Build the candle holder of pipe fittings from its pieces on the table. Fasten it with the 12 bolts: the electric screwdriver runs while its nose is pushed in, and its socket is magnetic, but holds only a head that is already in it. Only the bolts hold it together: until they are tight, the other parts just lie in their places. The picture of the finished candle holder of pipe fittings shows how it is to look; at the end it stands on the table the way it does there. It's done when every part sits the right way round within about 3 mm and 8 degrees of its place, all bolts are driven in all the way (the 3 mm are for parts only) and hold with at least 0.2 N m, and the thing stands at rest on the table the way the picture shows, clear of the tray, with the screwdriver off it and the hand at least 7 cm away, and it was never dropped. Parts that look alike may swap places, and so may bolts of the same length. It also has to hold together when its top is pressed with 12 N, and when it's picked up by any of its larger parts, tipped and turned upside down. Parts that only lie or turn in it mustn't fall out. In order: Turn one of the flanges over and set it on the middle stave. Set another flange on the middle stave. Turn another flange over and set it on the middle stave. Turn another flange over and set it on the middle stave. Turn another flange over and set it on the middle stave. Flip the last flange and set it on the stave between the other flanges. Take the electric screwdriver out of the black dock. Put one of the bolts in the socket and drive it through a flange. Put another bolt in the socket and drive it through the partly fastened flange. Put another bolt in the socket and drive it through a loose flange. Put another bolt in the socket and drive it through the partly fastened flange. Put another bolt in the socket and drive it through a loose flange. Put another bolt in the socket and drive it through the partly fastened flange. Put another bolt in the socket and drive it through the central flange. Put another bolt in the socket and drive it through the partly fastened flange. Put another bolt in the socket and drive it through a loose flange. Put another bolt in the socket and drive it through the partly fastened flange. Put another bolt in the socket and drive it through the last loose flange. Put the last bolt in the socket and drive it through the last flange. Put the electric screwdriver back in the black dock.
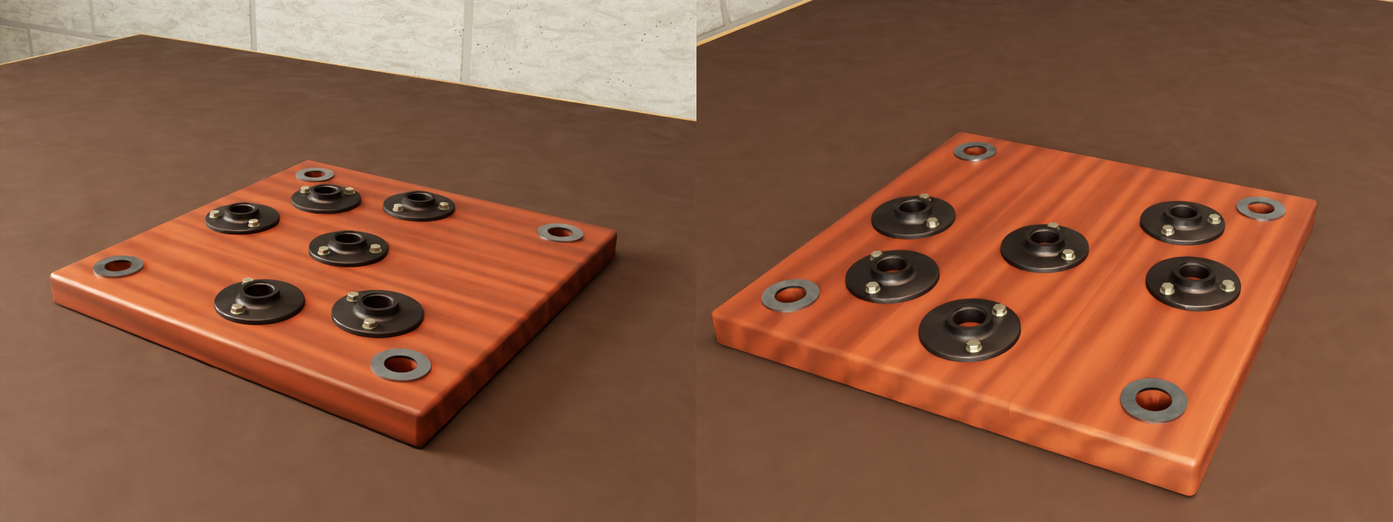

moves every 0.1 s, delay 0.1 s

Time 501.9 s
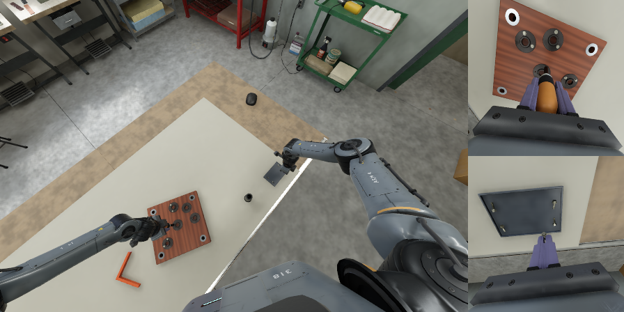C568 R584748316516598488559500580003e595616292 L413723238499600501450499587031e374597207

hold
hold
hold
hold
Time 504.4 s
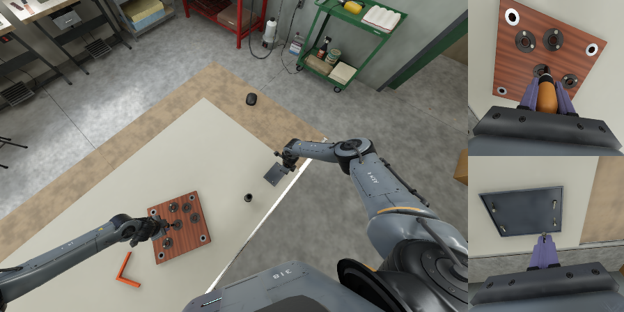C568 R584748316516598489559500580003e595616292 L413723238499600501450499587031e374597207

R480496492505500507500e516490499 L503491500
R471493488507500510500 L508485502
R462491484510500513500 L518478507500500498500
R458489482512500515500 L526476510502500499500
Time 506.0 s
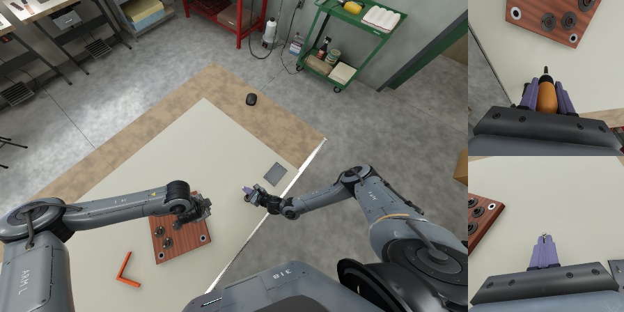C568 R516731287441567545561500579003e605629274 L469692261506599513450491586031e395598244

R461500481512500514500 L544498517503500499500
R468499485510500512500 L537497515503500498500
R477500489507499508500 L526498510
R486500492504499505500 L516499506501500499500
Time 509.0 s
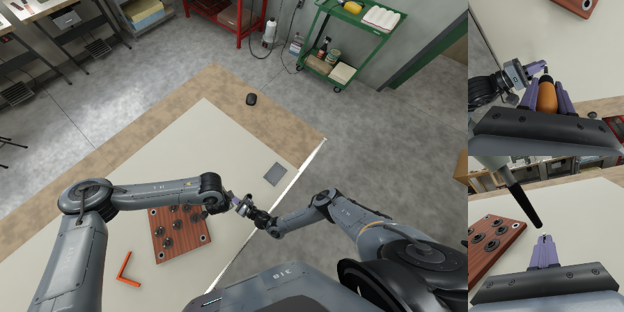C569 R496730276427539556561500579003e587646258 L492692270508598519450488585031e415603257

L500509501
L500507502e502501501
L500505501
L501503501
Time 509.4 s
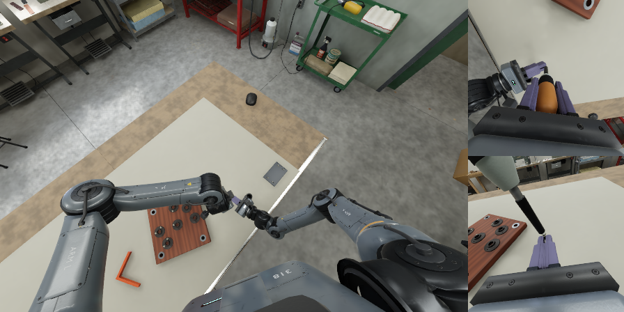C569 R496730276427539556561500579003e587646258 L492695271508598519449488585031e415604256

L500503501
L500502500
L500501500500503501500
L501500501500506501500
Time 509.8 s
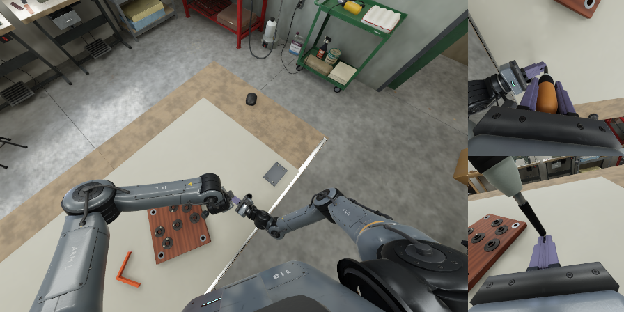C568 R496730276427539556561500579003e588646259 L492696271508598519450488585031e416604256

L501500503500509502500
L501500504499511503500
L502499505497514504500
L503499506496518505500
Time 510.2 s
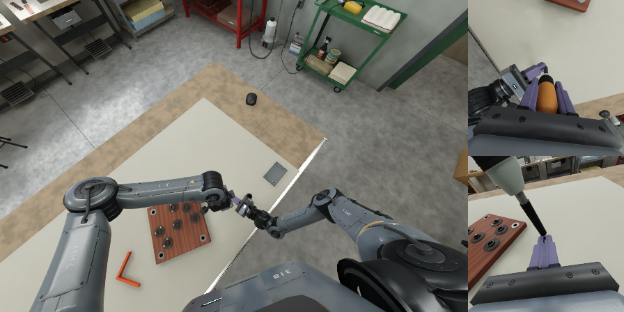C569 R496730276427539556561500579003e588646259 L493696272507598516464488592031e417603258

L505499507495521506500
L505499508494523506500
L505499508493525505500e521487512
L504499506494527504500
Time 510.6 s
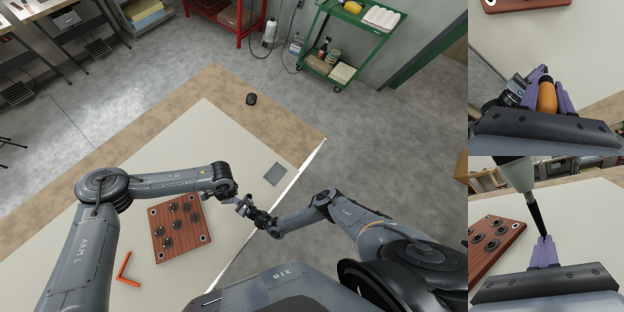C568 R496730276427538556561500579003e587646258 L495696275501600505497495600031e425599263

L503499504497529502500
R500500500 L501499501499530500500
L500499500500530499500
L500499500501531500500
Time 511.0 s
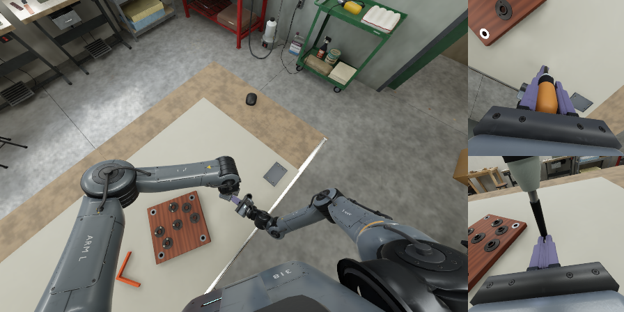C569 R496730276427539556561500579003e587646258 L495696277499600501541500591031e431595266

L500499500500531500500e504488505
L500500500500530499500
L499500500500530499500
L500500500500530500500
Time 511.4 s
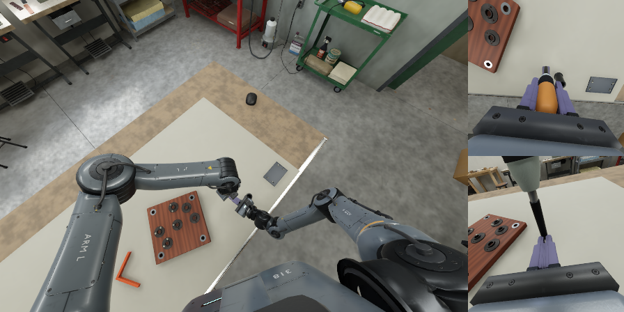C569 R496730276427539556561500579003e588646259 L495696277500600501574500567031e432590268

L500500500500527500500
L500500500501523499500e504490503
L499500500500514499500
L500500500
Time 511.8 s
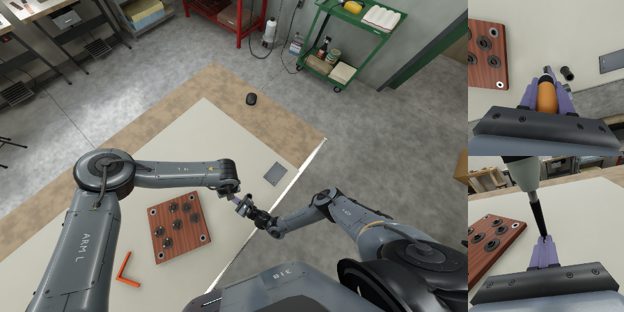C569 R496730276427539556561500579003e588646259 L495696276500600501595500531031e434586269

hold
hold
hold
hold
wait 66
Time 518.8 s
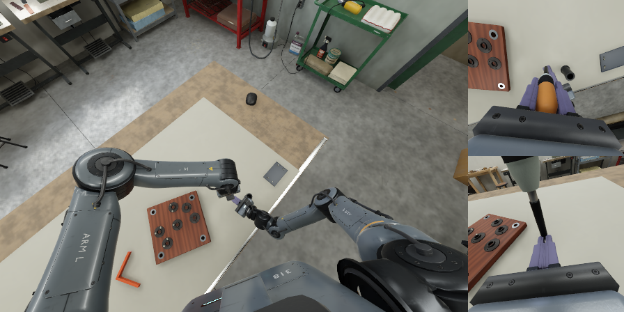C569 R496730276427539556561500579003e588646259 L495696276500600501596500528031e434585269

hold
hold
hold
hold
hold
R500499500500500500515
R500500500500500500507
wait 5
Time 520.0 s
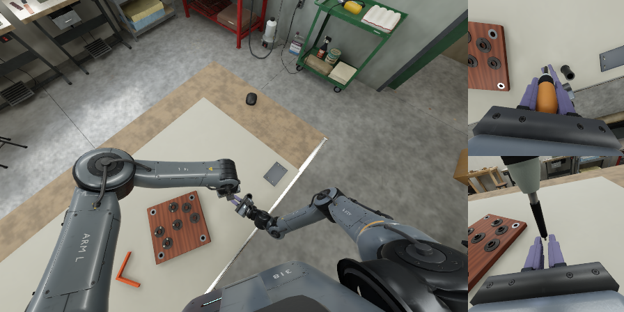C569 R496730276427539556561500579009e588646259 L495696276501600501596499528031e434585269

R501500499 L500498501
R503501497 L500496501
R508501496498501501500 L496495499
R512501496495502502500 L491494495
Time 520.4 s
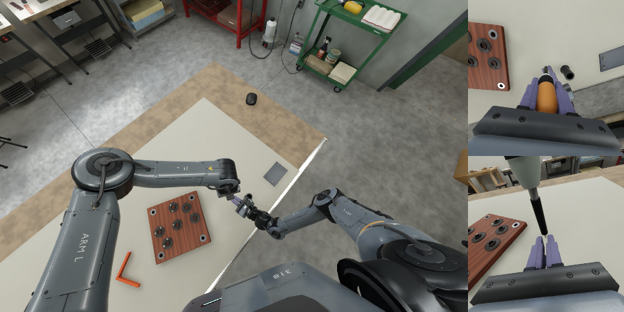C568 R496730276427539556561500579009e588646259 L495695277501600501596499527031e434585269

R516500499488505504500 L482496491499500499500
R519499504481509507500e519488508 L472499487498500499500
R521498511474514509500 L464504484497500499500
R522498515468518510500 L459509482496500498500
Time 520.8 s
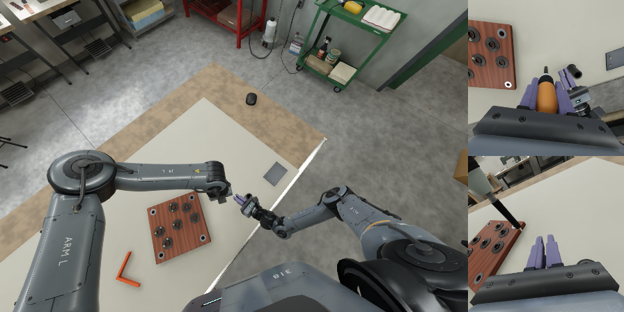C569 R503730276429544555566518573009e595643260 L487694273502600500596499528031e425583267

R523498517466521511500 L457511480496500497500
R523498517466523511500 L457510479497500498500
R523500517467525511500 L457510478497500498500e457508470
R524501518468526510500 L457511478496500498500e454515462
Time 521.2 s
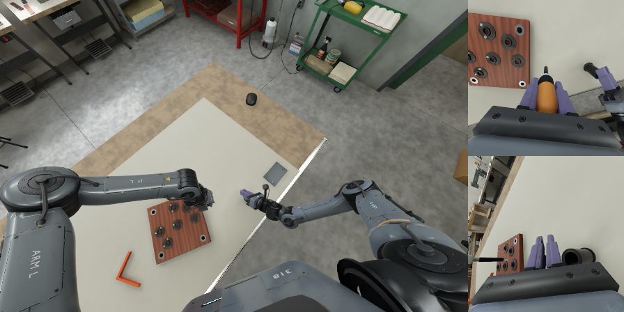C569 R514730283438561548577560523009e608635264 L467700263505600494596497528031e407584258

R524503517469528509500 L454511478496500498500
R525504517470529508500 L455510479497500498500e463505460
R524507516471530508500 L456509479497500498500e466507457
R525510517472532507500 L456510478497500498500
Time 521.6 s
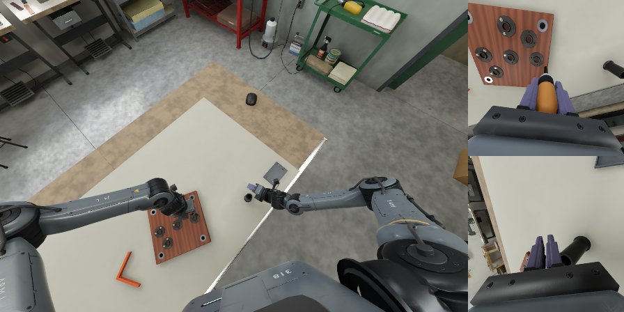C568 R525731291448575541564566461009e617628265 L447704253509599489596495528031e389589241

R524511517473533506500 L458510480497500498500e476503461
R524511518475534504500 L461511482497500498500
R524513518476535503500 L465513483497500499500
R524513518477536503500e497499503 L469514485498500499500e491505477
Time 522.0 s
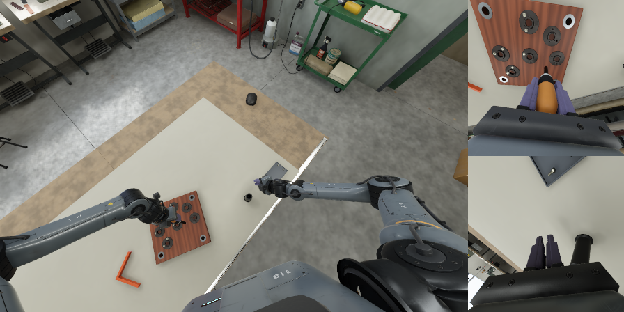C568 R536736299460586532526544414009e620625265 L429709244512598484596493528031e378590224

R524513518479537502500 L476514489498500499500e494510478
R523513517481538501500 L482513492
R522516514482536500500 L487510494
R520518514485534499500 L492507496500500500500
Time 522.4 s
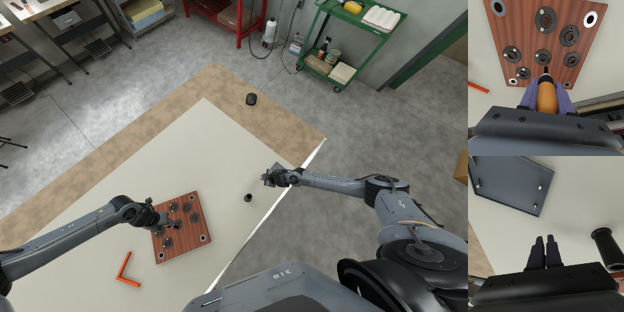C568 R546742306473594523471515405009e618627266 L419716240513597482596493528031e375593216

R517519512488529499500 L496504498
R514518508491523499500
R510514505494516498500
R506510503496510499500
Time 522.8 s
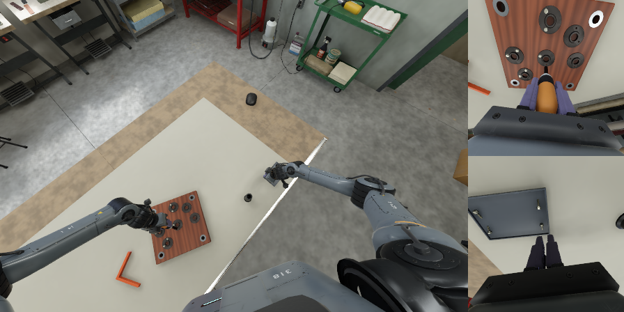C568 R553750311483597516436501423009e612632265 L417718239513597482596493528031e375594215

R503505502
R501502501500501499500 L501499501500500499500
hold
R499500500500500500500 L499499500
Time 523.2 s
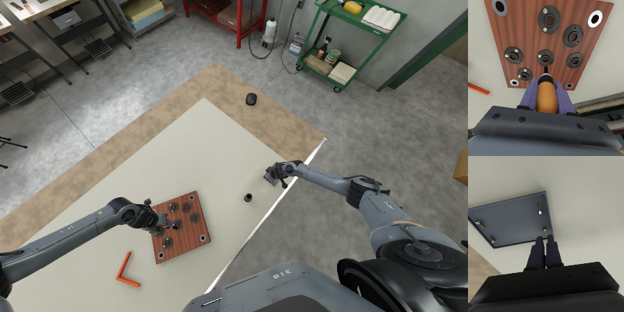C568 R555753311485598514431500427009e609633265 L418718239514597482596492528031e375594215

hold
hold
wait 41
R500501501 L500501500
R499505501500501500500 L501504500
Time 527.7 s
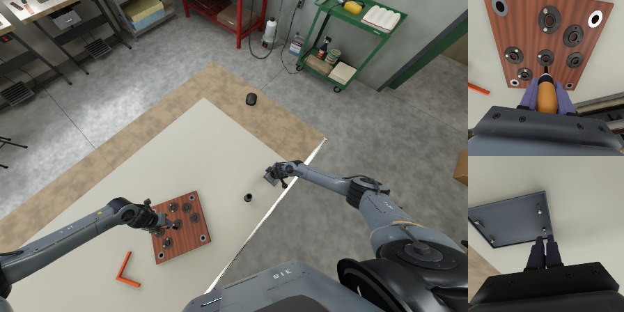C568 R554753311485598514431500427009e609633265 L417718239514597482596492528031e375594215

R499507501500502500500 L502505501
R499508500 L501505501
R500507500 L500504501
R500506500 L499503500
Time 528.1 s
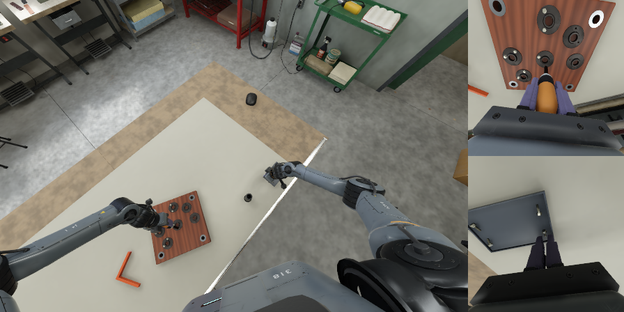C568 R554755312485598514430500429009e607635265 L418720239514597482596492528031e376596216

R501503501
R501501501 L499500501
hold
R501500501 L500500501501500501500
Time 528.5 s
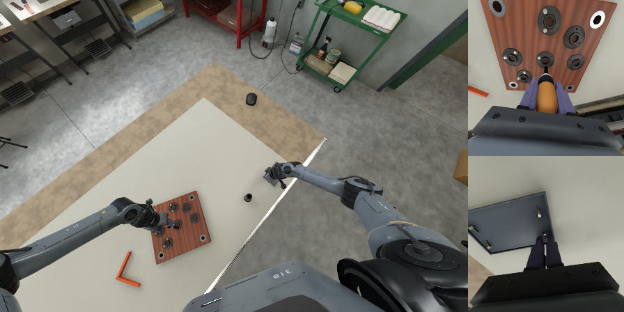C569 R554757312485598514430500428009e605636265 L418721239513597482596492528031e376596216

L501499499503500502500
R501501502 L503498495505500504500
L505498492507500505500
R499501500 L506499491509500505500
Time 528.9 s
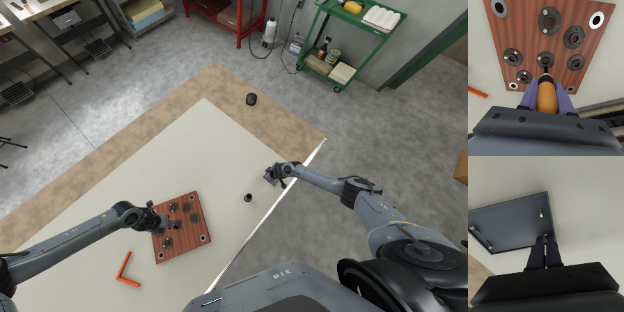C569 R555757312485598514430500429009e605635266 L419721238509599487596495528031e376596214

R499502499 L507499491509500505500
R499502499 L507499492509500506500
L505499493507500505500
R500501500 L503499496
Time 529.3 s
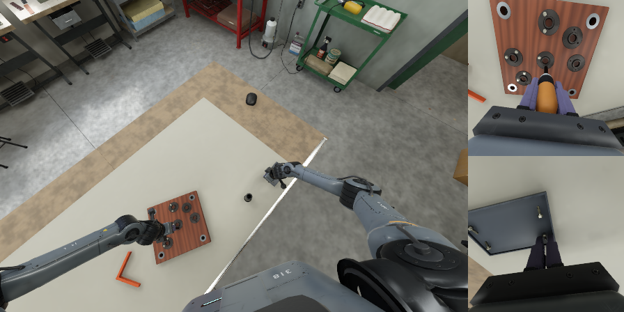C569 R555758312485598514430500429009e605636265 L422721234501600500596500527031e374597208

hold
hold
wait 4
R499501500500500500491
L500501500
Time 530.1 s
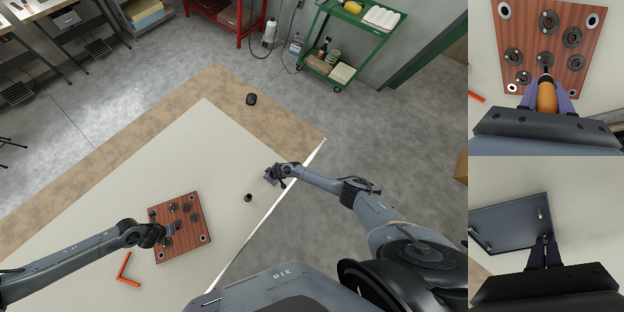C569 R555758312485598514430500429009e605636265 L422721233500600501596500527031e374597207

L500503500
L500504500
R500501500 L500504500
L500503500
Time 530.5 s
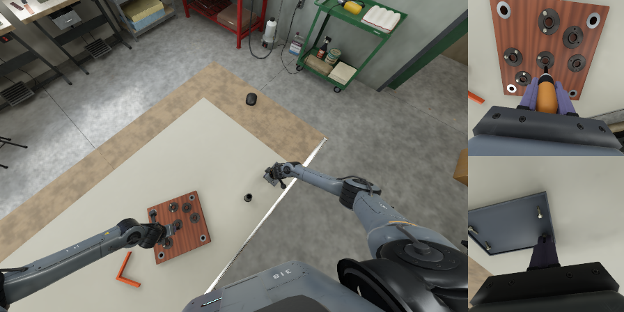C568 R555758312485598514430500429003e605636265 L422722233500600501596500527031e374598208

L500504500
L500504499
L500504499
L500504499
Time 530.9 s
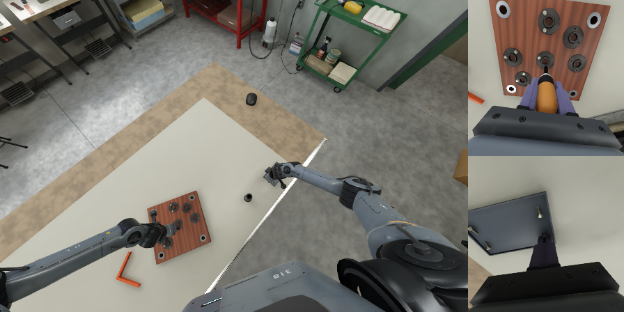C568 R555758312485598514430500428003e605636265 L422723233500600501596500527031e374598208

L500504499
R500499500 L500504499e501505495
R501497500 L500504499
R501492500 L500505499
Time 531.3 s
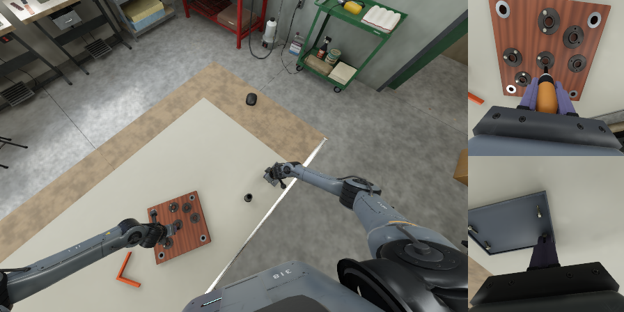C568 R554758312485598514430500428003e605636265 L422723233500600501596500527031e375599207

R500487500
R501484501 L500505499
R502484500
R501486500e510492503 L501506499
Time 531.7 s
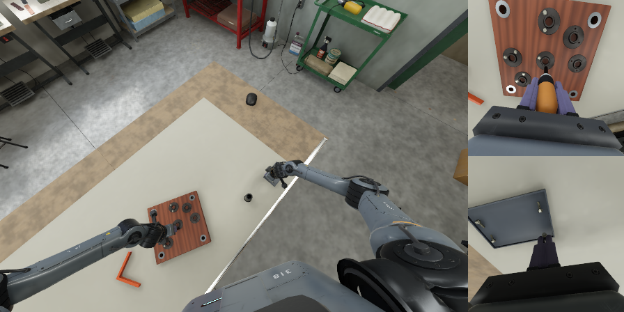C568 R555753312485598515430500429003e608634265 L422723233500600501596500527031e375599207

R501490500
R502495500
hold
hold
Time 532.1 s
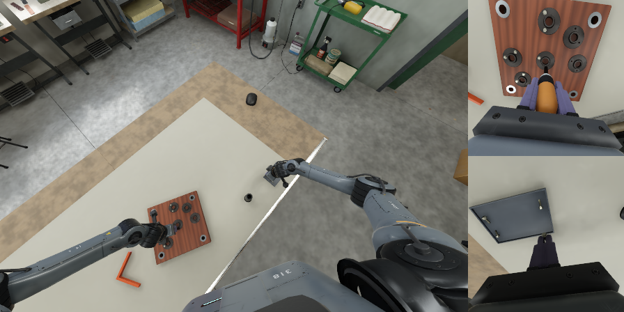C568 R555748312485598514430500429003e612631266 L422723233500600501596500527031e375599207

R500499500
hold
R501500500
hold
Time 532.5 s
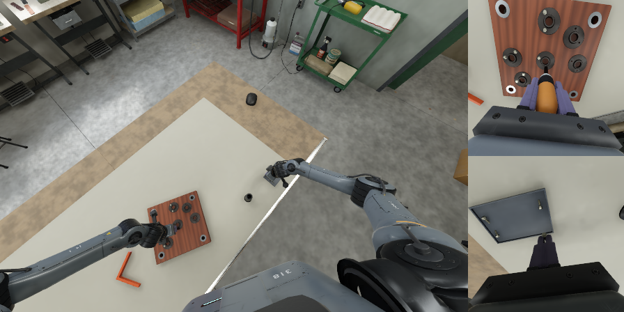C568 R555748312485598514430500429003e612631266 L422724233500600501596500527031e375599207

hold
hold
hold
hold
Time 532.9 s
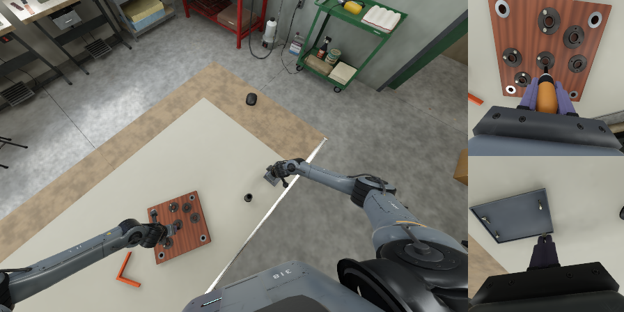C568 R555748312485598514430500429003e612631266 L422724233500600501596500527031e375600207

hold
hold
hold
hold
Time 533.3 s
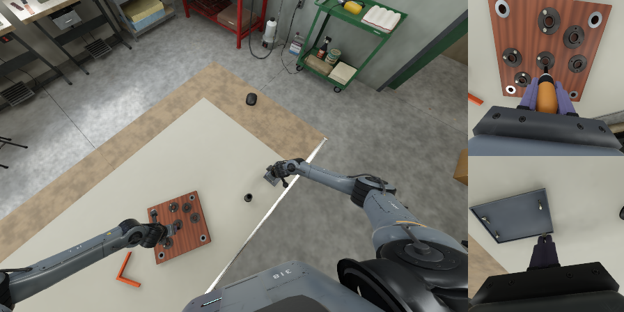C568 R555748312485598514430500429003e612631266 L422724233500600501596500527031e375600207

hold
hold
hold
hold
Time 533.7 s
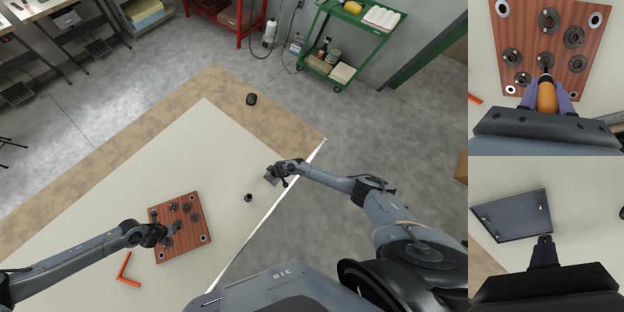C568 R555748312485598514430500429003e612631266 L422724233500600501596500527031e375600207

hold
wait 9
R500499500501498500500 L501502499
R497498498502494501500 L501500499
R492496495504488501500 L501496500
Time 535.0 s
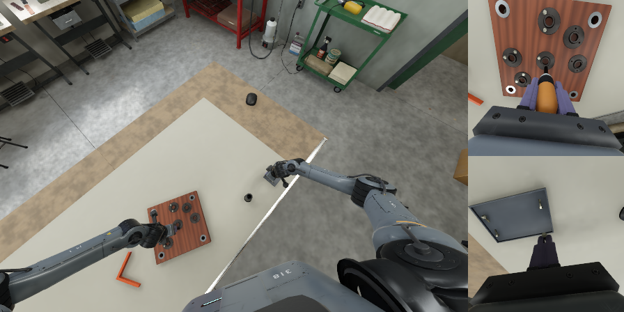C568 R554748312484598515432500427003e612631266 L422724233499600501596500527031e375600207

R486493492508479501500 L503490501
R481491489511471502500 L508484504501500499500
R477490487515465501500 L515478508502500499500
R474489485518462500500 L522476513502500499500
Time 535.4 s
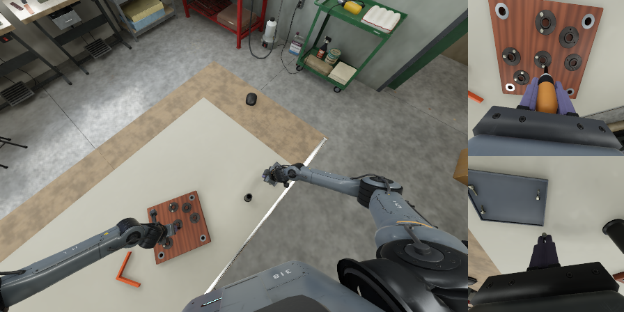C569 R547744308476595521462511408003e615629266 L425718234500600502596499527031e374598206

R472487484520461500500 L531475517502500499500
R473487485521462499500e503495504 L537475520503500499500
R474487486523463497500 L539475521503500498500
R473486485524464496500 L538475521503500498500
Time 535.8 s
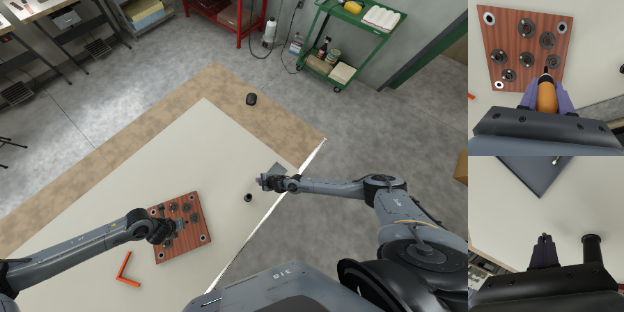C569 R537740302464588530512536407003e617626266 L437709241502600506596497527031e376598213

R473486482526465495500 L538475520503500499500
R474487482527465495500 L538477521503500499500
R473488484528467494500 L539479521503500498500
R472489486530469492500 L541481522503500498500
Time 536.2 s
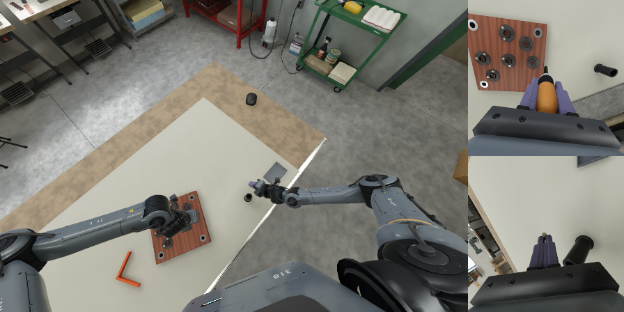C569 R524733294449576540561565454003e616627267 L456697251504599511596493527031e383599227

R471492484531470491500 L543485523503500499500e534503541
R473495484532471491500 L543490523503500499500
R474498484533473490500e473517499 L543496523503500498500
R473501483534474489500 L542499521503500498500
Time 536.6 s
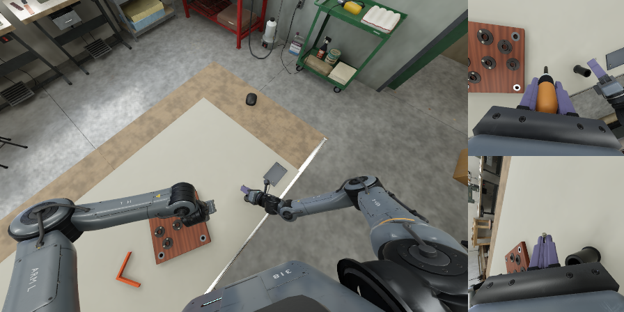C568 R512730287438562548576562518003e608633267 L475691261507599515596489527031e397602244

R474501483536476488500 L537499519503500498500
R476501484535478488500 L531499516503500499500
R477501485532482489500 L521499510502500499500
R481500489527486491500 L513499507
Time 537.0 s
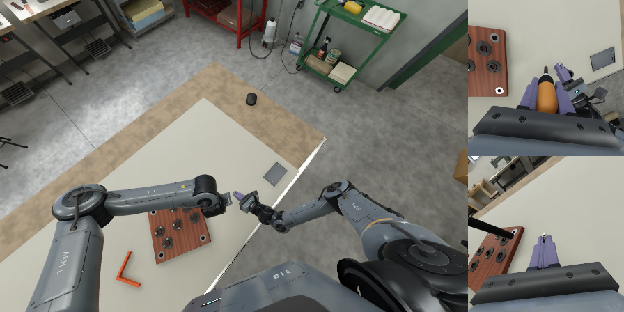C569 R502730280431549553570530564003e595641264 L489691268508598519596487526031e411605253

R486500492519491494500 L505499503
R492501496511495496500 L502499501
R497501498505498498500
R499500500
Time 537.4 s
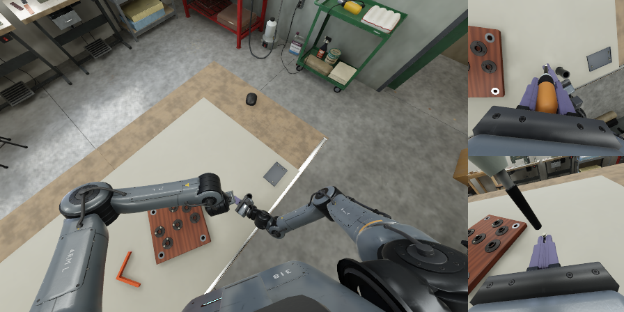C569 R496730276427539556561501579003e587645260 L492691270509598520595486526031e414605255

hold
hold
hold
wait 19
L500503500
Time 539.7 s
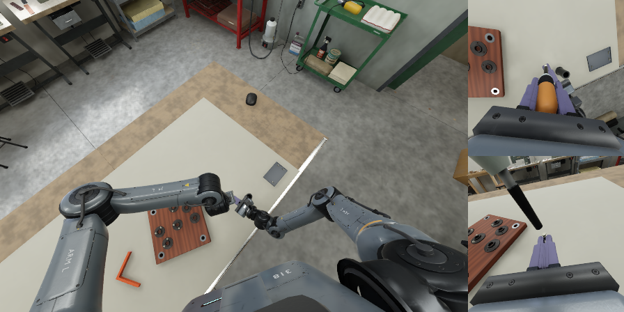C569 R495730276427539556561500579003e586646260 L492691270509598520595486526031e414605255

L499507500
L500508500
L500508501
R500499500 L501506501
